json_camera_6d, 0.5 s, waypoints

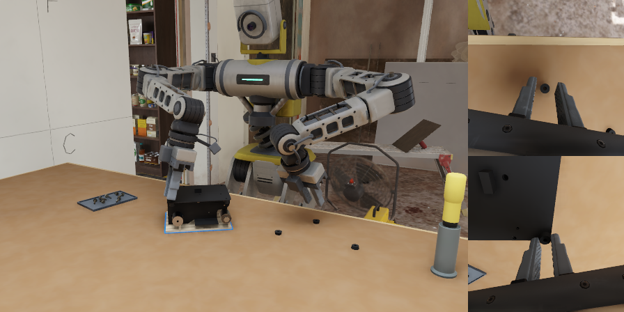R -156 92 990, -23 97 11, 42 20 -88, 16. L 208 113 1049, 42 73 54, 70 11 -71, 28. Base. Camera 418, 0 -97 -23
{"right": {"position": [-0.156, 0.092, 0.990], "rotation": [0.877, 0.158, 0.453, 0.420, 0.203, -0.884], "gripper": 0.016}, "left": {"position": [0.208, 0.113, 1.049], "rotation": [0.576, -0.674, 0.462, 0.700, 0.115, -0.705], "gripper": 0.028}, "base": [0.000, 0.000, 0.000]}

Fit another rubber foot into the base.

{"right": {"position": [-0.156, 0.092, 0.990], "rotation": [0.877, 0.158, 0.453, 0.420, 0.204, -0.884], "gripper": 0.011}, "left": {"position": [0.217, 0.145, 1.056], "rotation": [0.586, -0.742, 0.325, 0.641, 0.179, -0.747], "gripper": 0.028}, "base": [0.000, 0.000, 0.000]}
